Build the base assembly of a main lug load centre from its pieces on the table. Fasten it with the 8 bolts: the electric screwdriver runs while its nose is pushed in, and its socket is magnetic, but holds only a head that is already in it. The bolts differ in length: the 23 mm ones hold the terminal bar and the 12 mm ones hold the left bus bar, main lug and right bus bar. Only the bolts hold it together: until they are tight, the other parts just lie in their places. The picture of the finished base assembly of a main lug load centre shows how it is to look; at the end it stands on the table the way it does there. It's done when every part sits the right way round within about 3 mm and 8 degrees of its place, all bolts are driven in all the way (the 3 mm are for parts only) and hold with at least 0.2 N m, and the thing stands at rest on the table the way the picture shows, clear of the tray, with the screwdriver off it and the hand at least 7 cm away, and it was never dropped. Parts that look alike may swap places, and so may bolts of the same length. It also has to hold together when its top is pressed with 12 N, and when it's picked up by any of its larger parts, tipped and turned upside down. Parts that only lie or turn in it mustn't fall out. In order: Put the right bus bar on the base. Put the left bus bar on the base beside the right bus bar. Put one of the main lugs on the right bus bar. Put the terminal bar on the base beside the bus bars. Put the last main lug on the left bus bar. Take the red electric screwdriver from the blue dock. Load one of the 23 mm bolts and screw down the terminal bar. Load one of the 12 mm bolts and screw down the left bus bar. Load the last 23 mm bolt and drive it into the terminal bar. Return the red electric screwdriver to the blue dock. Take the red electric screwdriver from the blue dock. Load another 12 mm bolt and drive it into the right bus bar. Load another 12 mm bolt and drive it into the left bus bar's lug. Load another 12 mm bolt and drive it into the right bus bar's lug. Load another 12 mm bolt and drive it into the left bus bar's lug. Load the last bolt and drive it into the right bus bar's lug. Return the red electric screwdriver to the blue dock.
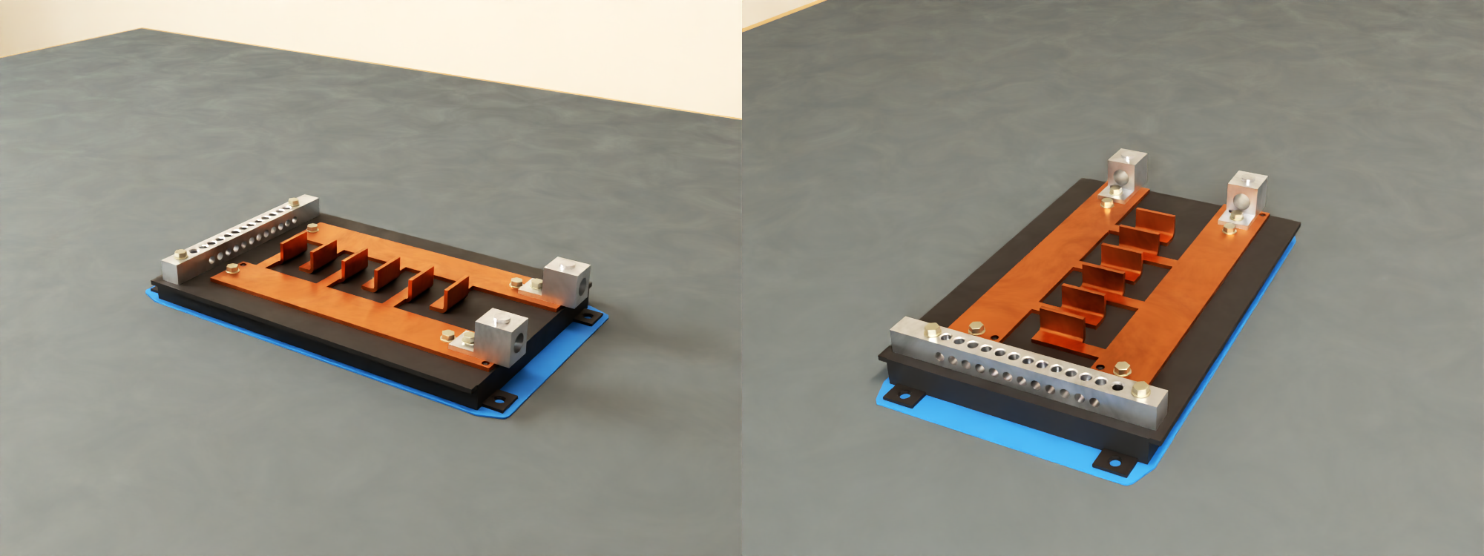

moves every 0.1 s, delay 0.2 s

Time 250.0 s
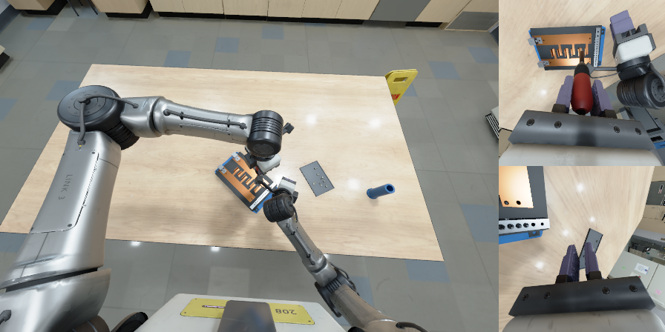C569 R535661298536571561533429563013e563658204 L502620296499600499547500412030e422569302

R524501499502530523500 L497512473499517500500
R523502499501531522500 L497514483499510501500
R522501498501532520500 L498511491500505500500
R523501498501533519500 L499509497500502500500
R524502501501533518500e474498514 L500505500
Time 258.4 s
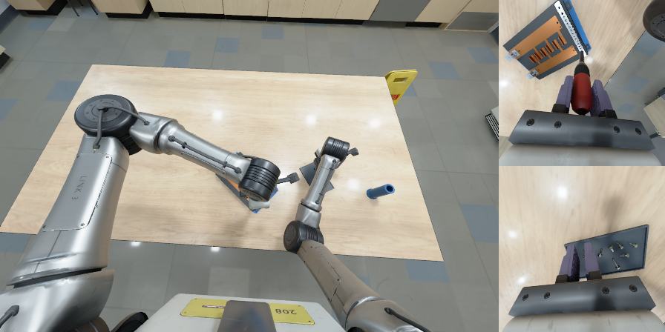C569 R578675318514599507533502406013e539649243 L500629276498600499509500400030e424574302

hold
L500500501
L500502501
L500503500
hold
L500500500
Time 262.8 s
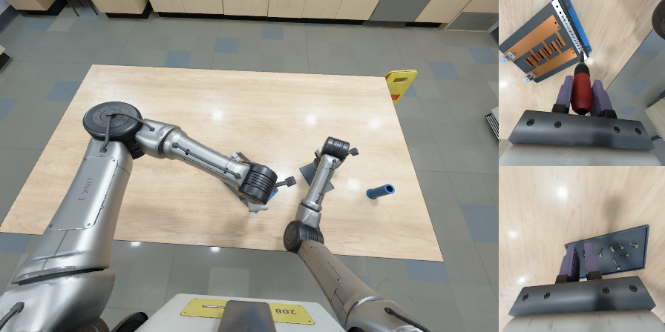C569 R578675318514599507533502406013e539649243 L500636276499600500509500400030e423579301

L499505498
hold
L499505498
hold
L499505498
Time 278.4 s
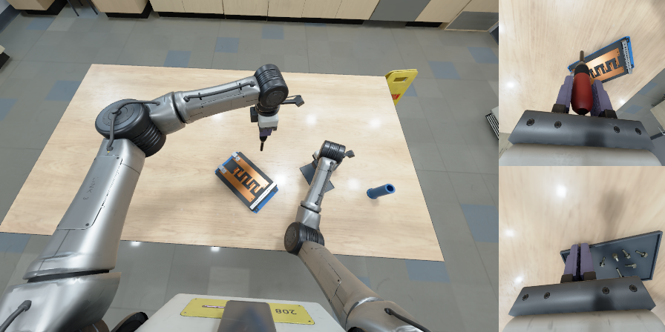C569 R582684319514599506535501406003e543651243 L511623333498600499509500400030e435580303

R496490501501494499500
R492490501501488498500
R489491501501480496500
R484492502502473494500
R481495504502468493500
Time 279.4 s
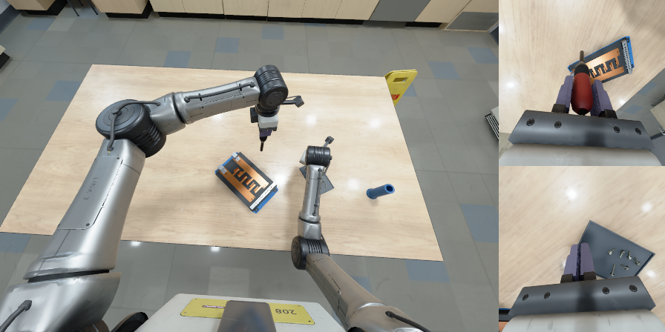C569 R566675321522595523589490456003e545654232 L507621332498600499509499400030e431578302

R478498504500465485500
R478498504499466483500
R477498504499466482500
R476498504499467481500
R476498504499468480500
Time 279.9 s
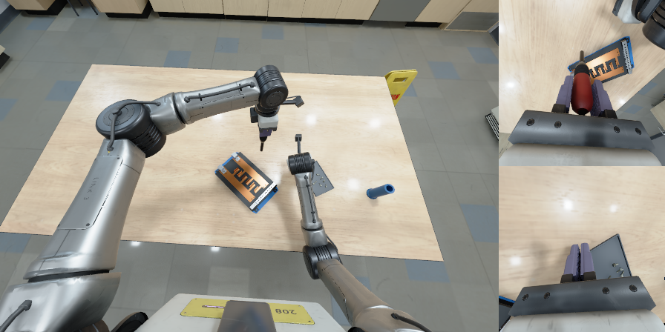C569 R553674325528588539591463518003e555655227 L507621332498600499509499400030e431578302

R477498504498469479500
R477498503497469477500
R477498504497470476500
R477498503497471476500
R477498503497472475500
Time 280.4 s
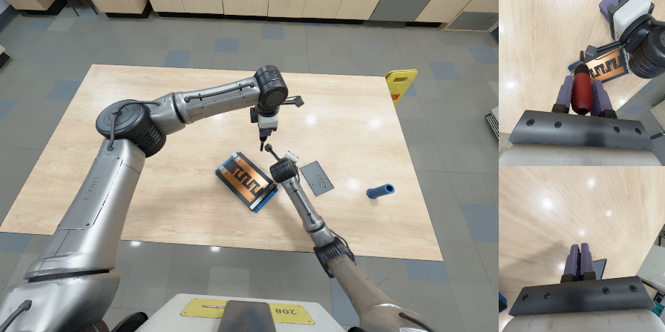C569 R540672327533578553551438560003e565654230 L507621332498600499509500400030e431578302

R477497503497473473500
R477496504497474472500
R477496504497475472500
R478497503496476471500 L500496500
R478497504496477470500 L500491500
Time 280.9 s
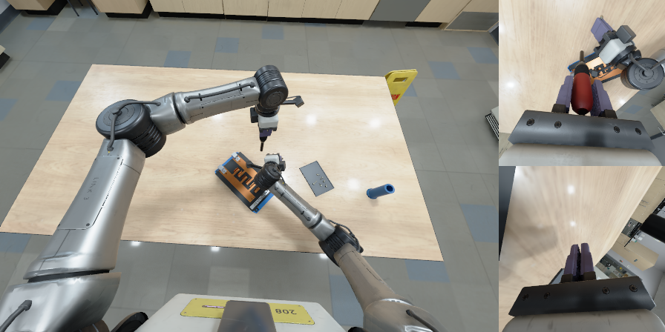C569 R525671329537562569475435572003e570650239 L507621332498600499509500400030e431578302

R476496504496478469500 L500487500
R475496504495480468500 L500488500
R477496502496482469500 L500493500
R480497502496485473500 L501500500
R485499501497488479500 L501507500
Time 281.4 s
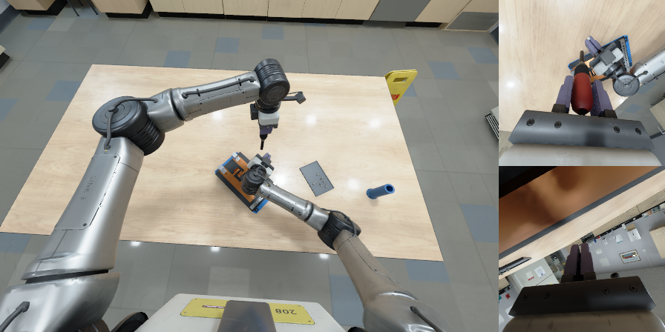C569 R513670330539547579424467557003e568645250 L507617332498600499509499400030e431576302

R490500501498492485500 L500512500
R494499501499495491500 L500511500
R497499500
L500501500
hold
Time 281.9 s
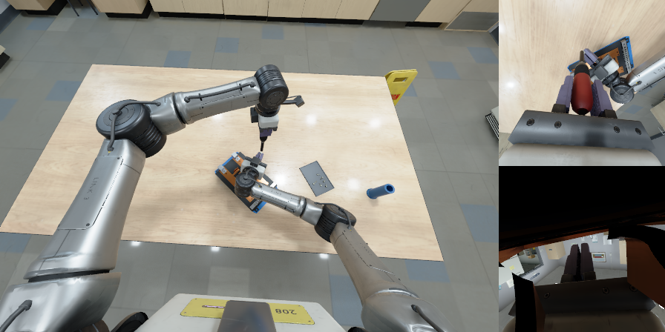C569 R506670330538537585409500541003e564641256 L507621332498600499509500400030e431578302

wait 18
R500500501
R500500502499500500500
R501499502498500500500
R502498502
R502497502499500501500
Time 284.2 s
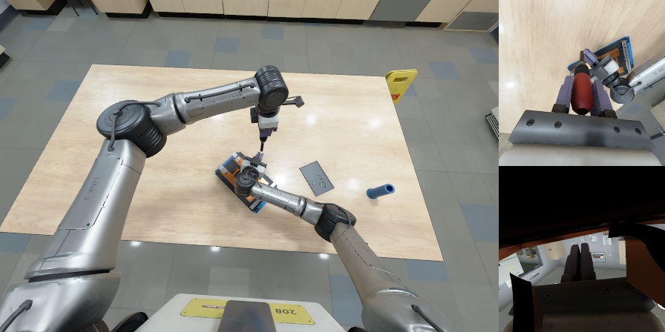C569 R506670330538538585409500541003e564641256 L507621332498600499509500400030e431578302

R501496502499500501500
R500497502
hold
R500499501
R500500501
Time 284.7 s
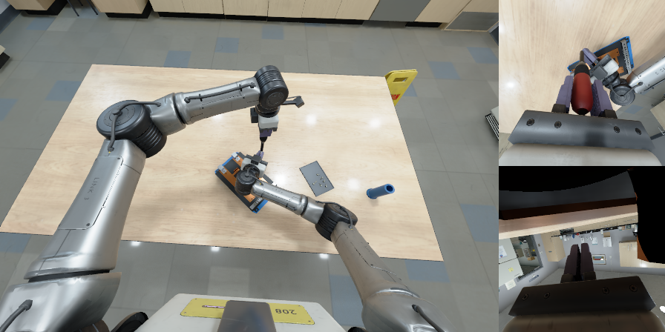C569 R506668331537540584409500540003e565641256 L507621332498600499509500400030e431578302

R499499501 L500499500500498500500
R498499500 L500499500499494500500
R499499499 L500499500499489500500
R501500498 L501500500500486500500
L501500500500484499500
R502500500 L500500500500483500500
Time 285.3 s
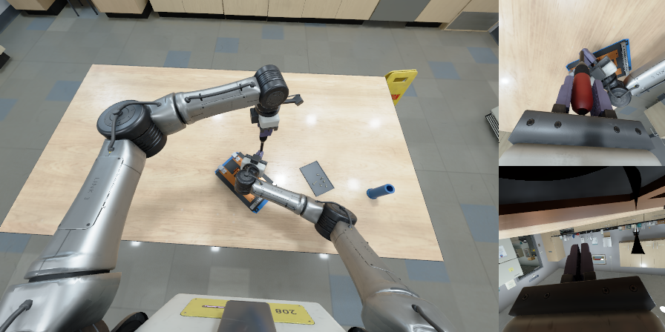C569 R506668332537540584409500541003e564641257 L507621332498600499518499402030e431578302

L500499501500484500500
R500500501 L500499501500484500500
L500499500500484500500e500498500
L500499500501484500500
L500499500500484500500
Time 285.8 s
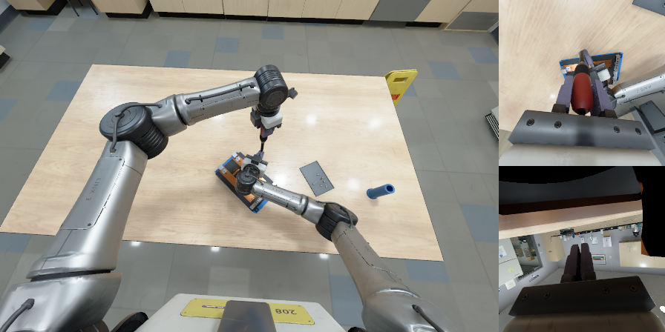C569 R507668331537540584409500540003e565641256 L507621332499600498546499411030e432580302

R500500500499500500500 L500500500500483500500
L500499500500483500500
L500499500500484500500
L500500500500484500500
L500500500500484500500
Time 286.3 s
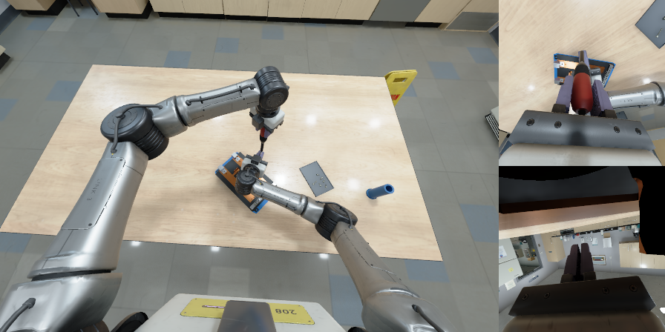C569 R507669331537541583409501540003e565641256 L507622331499600498571499430030e431580301

L500500500500484500500
L500499501500484500500
L500499501500484500500
L500499500500484500500e500499501
R500499500 L500500500501488500500
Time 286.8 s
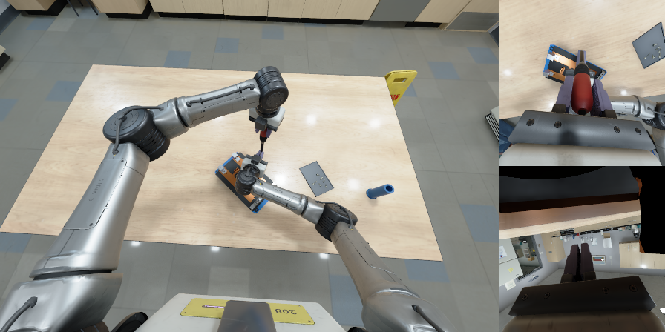C569 R507669331537541583409501541003e565641256 L507622331500600498589499454030e432582301

R500498500
hold
hold
R499499500501500500500
hold
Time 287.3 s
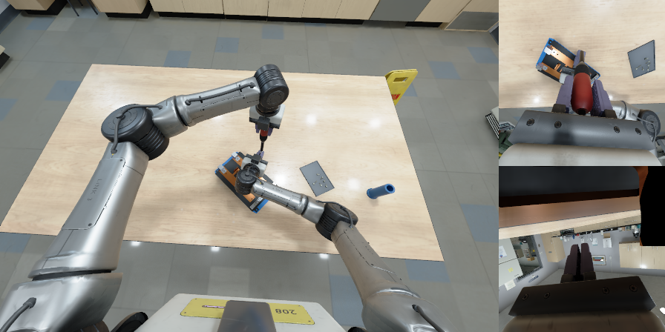C569 R507667331537541583409501540003e565641257 L507620331500600498595499469030e432581301

L500500500500500500500
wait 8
R500500499
R499500498
hold
R499499498
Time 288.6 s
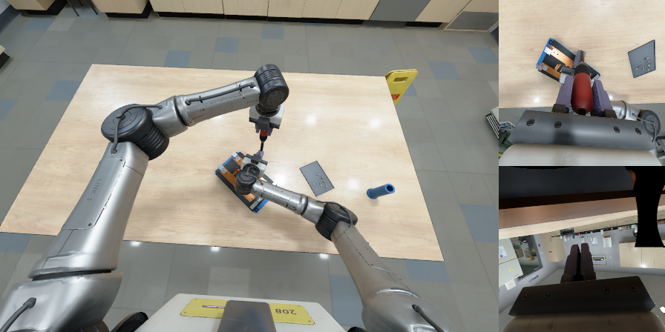C569 R506667331537540584409500540003e565641257 L507620331500600498595499469030e432581301

hold
hold
R500500500
R500499501 L500500501502502500500
L500500501501506500500
R501499500 L500500501501510500500
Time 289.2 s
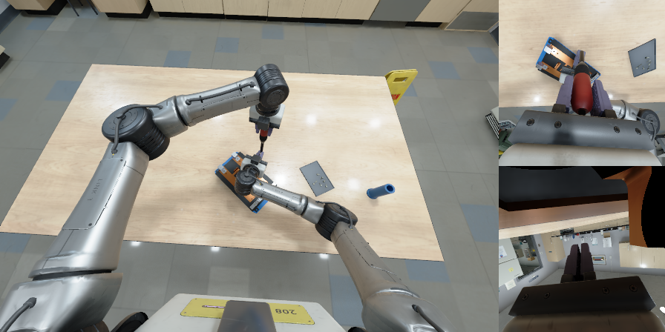C569 R506667331537540584409500540003e565641256 L507620331500600497595499469030e432581301

R501499500 L500500501501514500500
L500500501501516500500
L500500501501516500500
L500500501501516500500
L500500500501516500500
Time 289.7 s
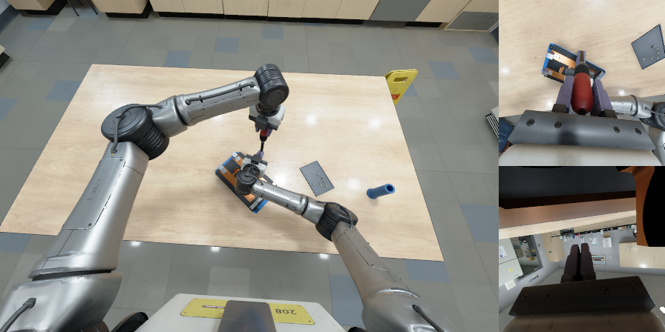C569 R506667331537540584409500540003e565641257 L507620331500600497588499453030e432580301

L500500500501517500500
L500500500501517500500
L500500501501516500500e499495501
Re500497502 L500500501501516500500
L500500501501516500500
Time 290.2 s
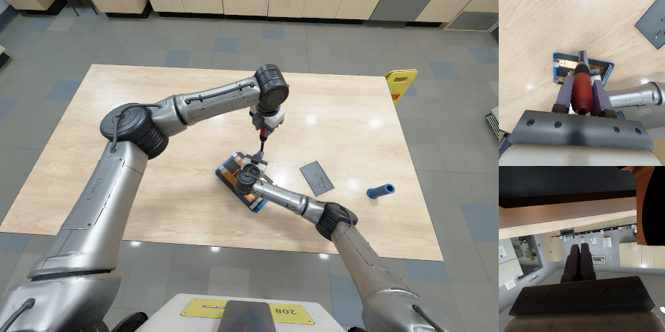C569 R507667331537540584409500540003e565641257 L507620331499600498570499429030e431580301

L500500501501516500500
L500501500501516500500
L500500500501516500500
L500499501501516500500
L500499501501516500500
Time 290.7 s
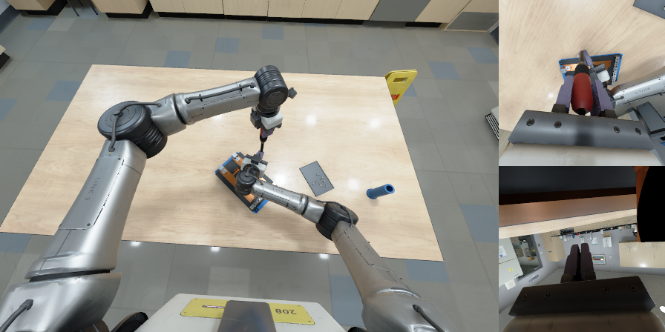C569 R506667331537540584409500540003e565640257 L507621332499600498546499411030e431579302

L500499501501517500500
L500499500501517500500
R500500500 L500499501501512500500
L500499501501506500500
hold
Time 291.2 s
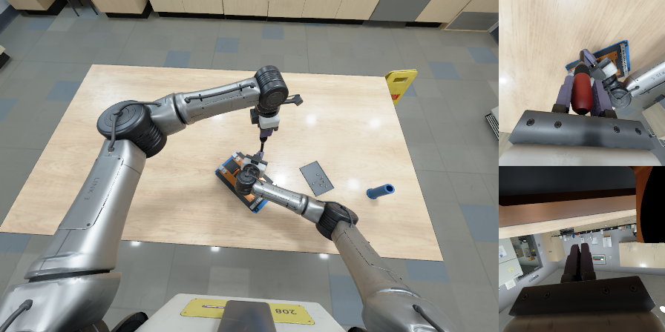C569 R506667331537540584409500540003e565640257 L507621332499600499514499401030e431578302

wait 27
R500500500500500500514
R500500500500500500510
hold
hold
hold
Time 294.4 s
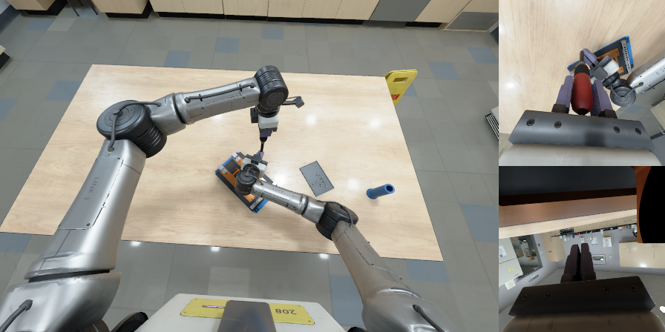C569 R506667331537540584409500540003e565640257 L508621332499600499509499400030e431578302

hold
hold
L500499500499500500500
hold
hold
R499500499
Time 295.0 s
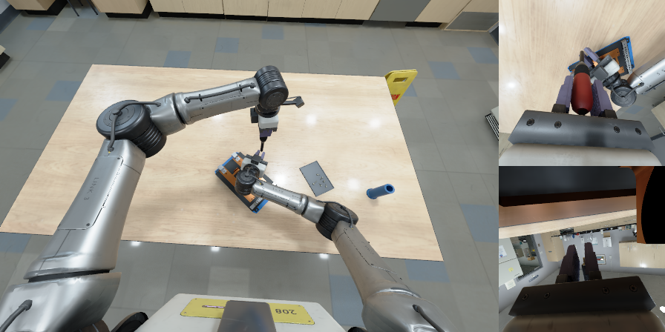C569 R506667331537540584409500540013e565640257 L507621332498600500509500400030e431578302

R498500497
R498499492500501501500
R498498485500502504500
R500498476501505509500 L499500497
R503496468502508515500 L499500492
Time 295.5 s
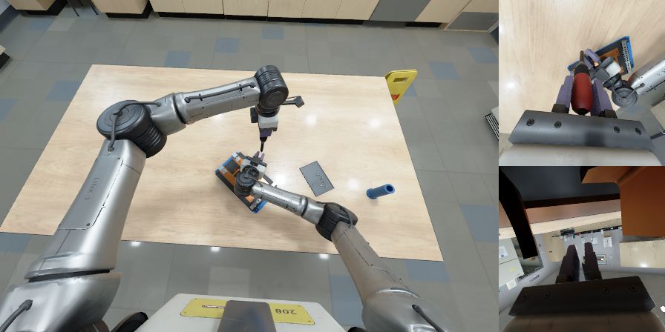C569 R506667330537540584409500541013e565641256 L508621332498600499509499400030e431578302

R507495461503512522500 L497501483
R512493456504517528500 L495501474
R515493454504520530500 L493502465
R516493456504522531500 L491503458e482504498
R518494462505524531500 L490504453
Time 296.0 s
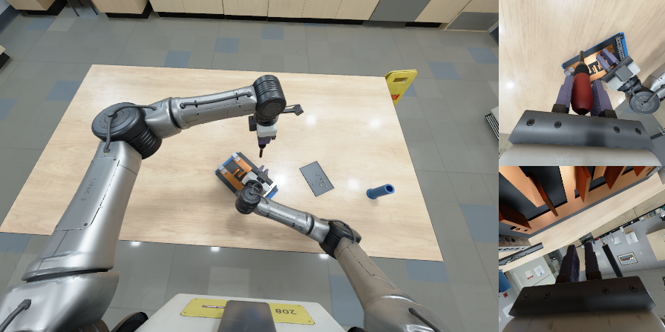C569 R508664312537550579423470556013e569648243 L506622325499600499509499400030e428579301

R520495470505525531500 L489504451
R522496478504526530500 L490504451
R523499485503526528500 L491505452
R524501490503527527500e498503468 L491507456
R524503492503529527500 L492510463
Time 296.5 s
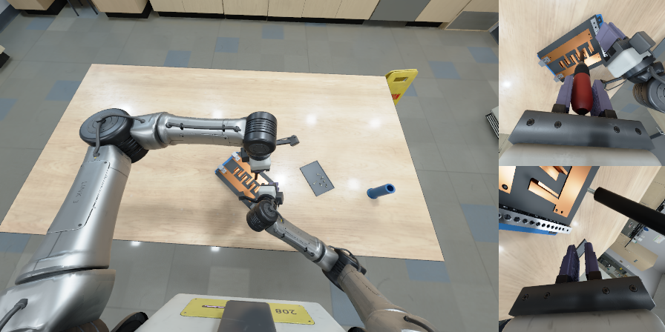C569 R524662294535567565488434574013e575657221 L504626299499600499508500400030e423584301

R525503492503530526500 L494512473
R526502492503530524500 L497513483
R526501493503531523500 L498512492
R525502493502532523500 L500509497
R524502494502533522500 L500506500
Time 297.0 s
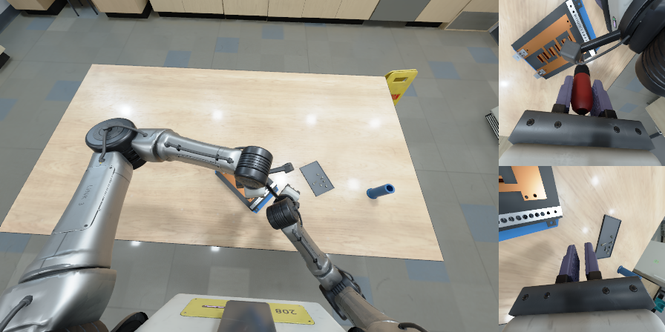C569 R534661289531579553551439561013e568657204 L497630283498600499509499400030e417588298

R524503495501533520500
R526504499501534518500e458501491
R528505506501535517500e447499501
R529507514500535517500e444497517
R533509522500535516500e463497534
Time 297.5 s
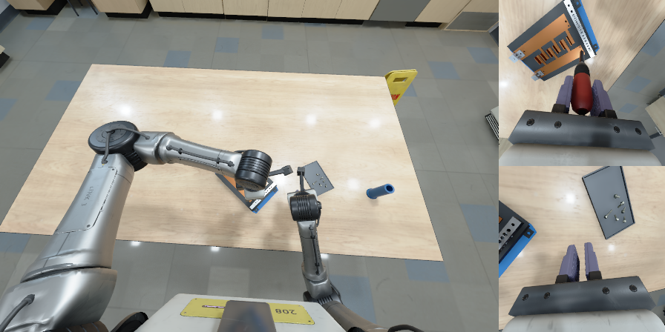C569 R549663285525589538594468513013e553658194 L497633282498600499509499400030e417590297

R535510528500535514500e483498544
R535512531499536512500
R529513529499532510500e505497543
R522513525499526508500e512497533
R518510517499519505500
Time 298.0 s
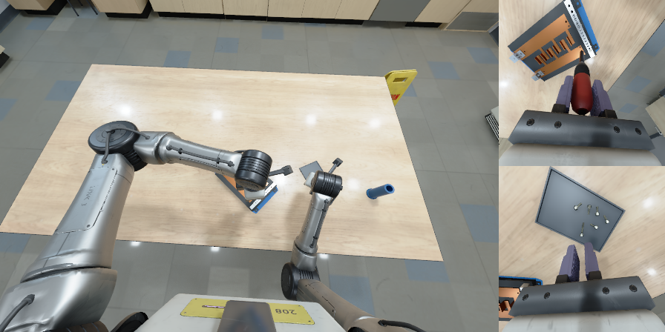C569 R568670297518596521584497445013e536657211 L497633282498600499509499400030e417590297

R510508509499511502500
R503506504500505501500
hold
hold
hold
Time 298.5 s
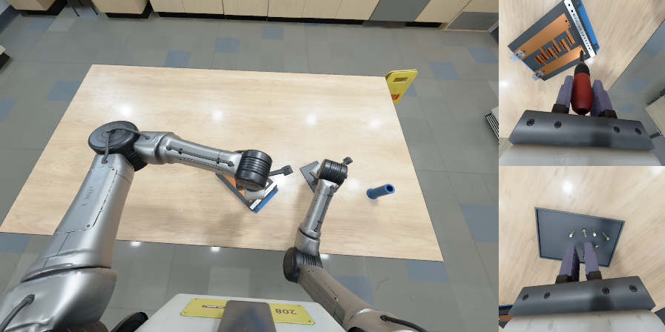C569 R574675303515598516568501426013e538655222 L497633282498600499509499400030e417590297

hold
hold
hold
hold
hold
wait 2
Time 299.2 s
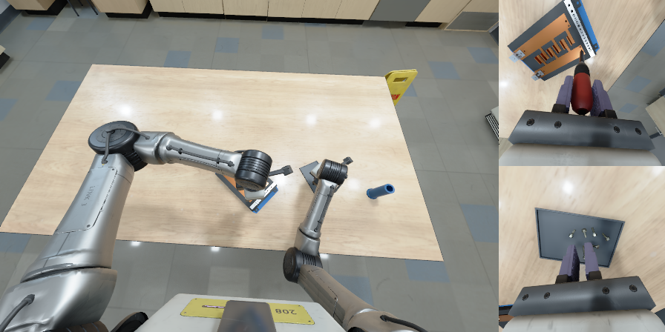C569 R574675303516597516568501427013e538655222 L497633282498600499509499400030e417590297

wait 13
L500500500
L499501500
L499502500
L499503501
L500504501
L500504500
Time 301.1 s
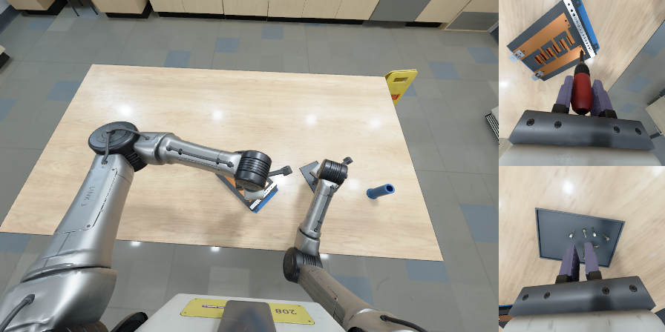C569 R574675303516597516568501427013e538655222 L497634282498600499509499400030e417591297

L500503500
L500502500
L500502500
hold
hold
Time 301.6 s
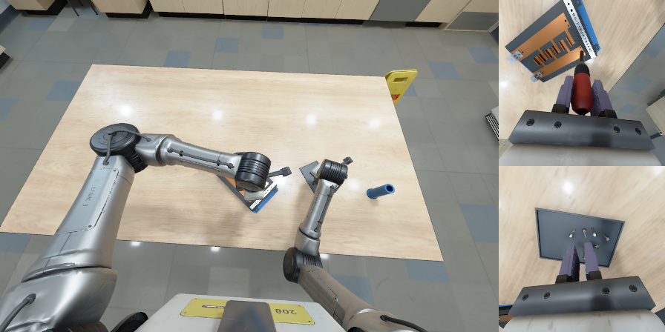C569 R574675303516597516568501427013e538655222 L497636282498600499509499400030e417592297

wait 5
L499501500
L499503500
L500506500
L500507500
L500507500
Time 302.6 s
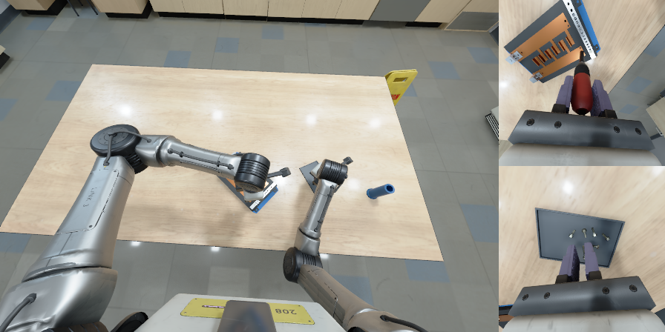C569 R574675303516597516568501427013e538655222 L497637282499600499509499400030e416592297

L499507499
L499505499
hold
hold
L499505498
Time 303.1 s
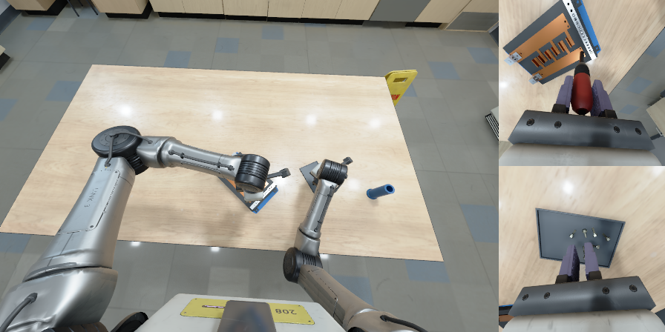C569 R574675303516597516568501427013e538656222 L497638282499600499509499400030e417593296

hold
hold
hold
L499505499
hold
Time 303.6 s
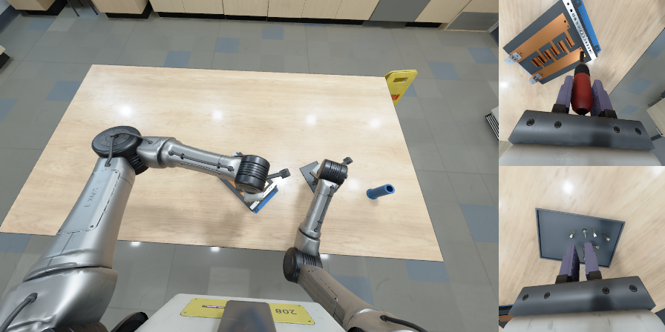C569 R574675303516597516568501427013e538656222 L497638282499600499509500400030e417594296

hold
L499505498
hold
L499505499
L499505499
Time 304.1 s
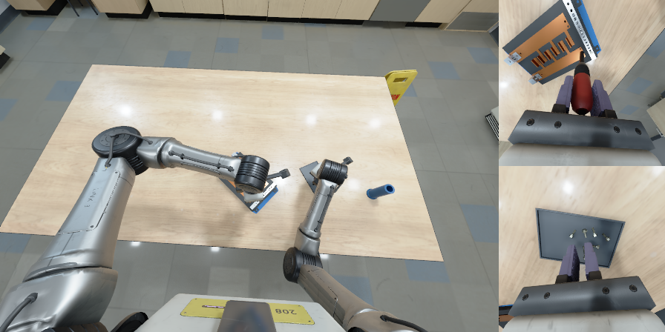C569 R574675303516597516568501427013e538656222 L497639282499600500509500400030e416594296

hold
L499505499
hold
L499505499
hold
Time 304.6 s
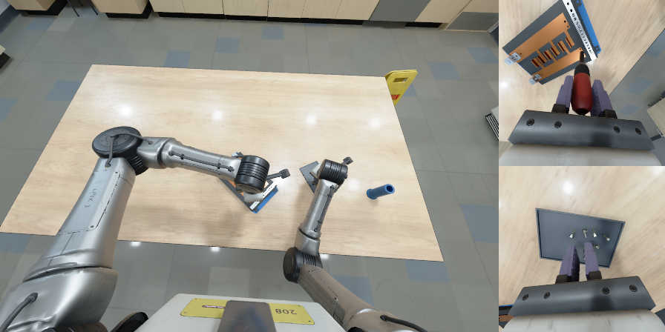C569 R574675303516597516568501427013e538656222 L497639282499600499509499400030e416594296

L499505498
hold
L499505499
L499505499
hold
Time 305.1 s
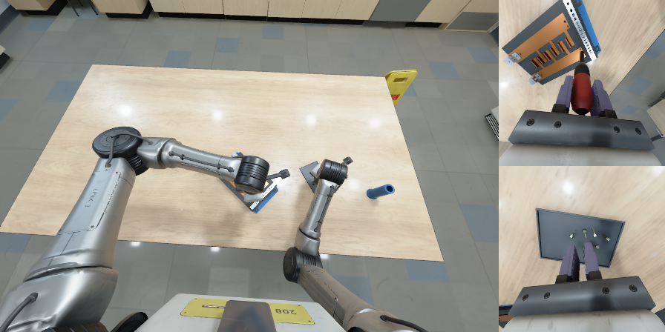C569 R574675303516597516568501427013e538656222 L497639282499600500509500400030e416594296

L499506498
hold
hold
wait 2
L499505499
hold
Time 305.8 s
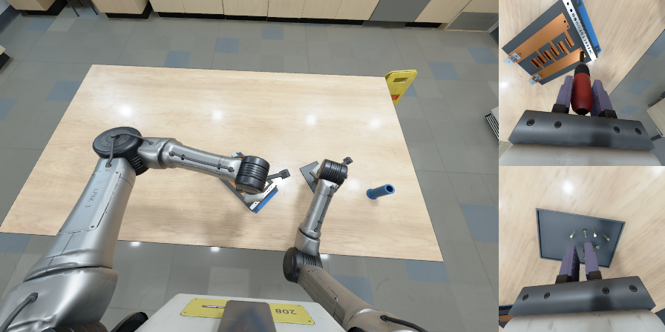C569 R574675303516597516568501427013e538656222 L497639282499600500509500400030e416594296

Le499532487
hold
hold
hold
hold
hold
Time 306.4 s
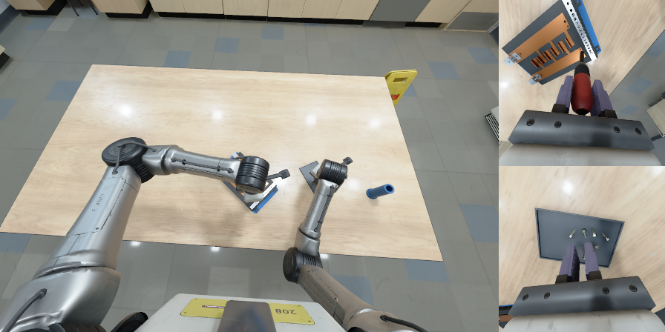C569 R574675303516597516568501427013e538656222 L497639282499600500508500400030e416602293

hold
hold
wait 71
R500501499
R500503499500501500500 L499503499
R500505499 L499500499
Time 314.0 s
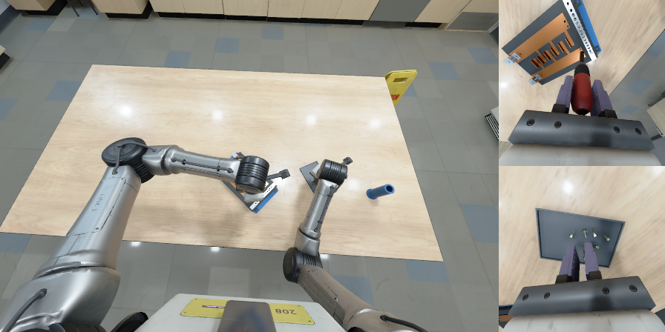C569 R574675303516597516568501427013e538656222 L497639282499600499508499400030e416602293

R500508499500502500500 L499495500
R500510499499502500500 L500490500
R500511499499502500500 L500482501
R500510500500502500500 L502476506
R500509500 L504476516
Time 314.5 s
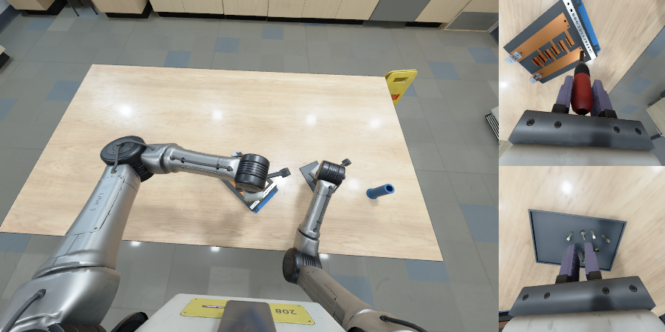C569 R574678302516598515566501425013e538656222 L497637282499600499509499400030e416601294

R500506500500500500487 L505480525
L507484536
R499501501 L508489544
L510492549501500500500
L511493552
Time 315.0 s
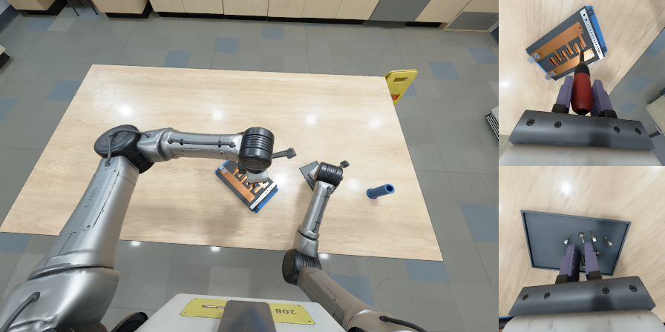C569 R574682302516598515565501424013e538656221 L500626295498600498508499400030e418593297

L511493553
L511493552
L511493546
L509494537
L506496526
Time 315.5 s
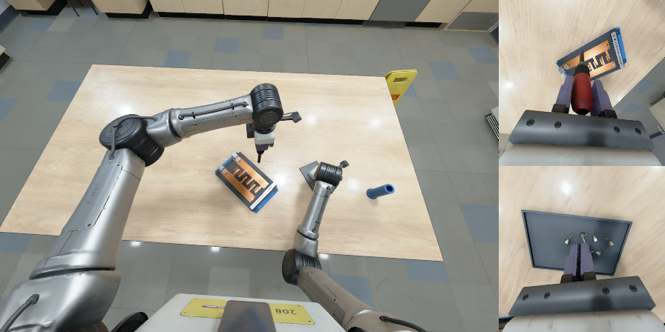C569 R574682302516598515565501424003e537656221 L505623322498600499508499400030e426587300

L503498516
L501499507
hold
hold
hold
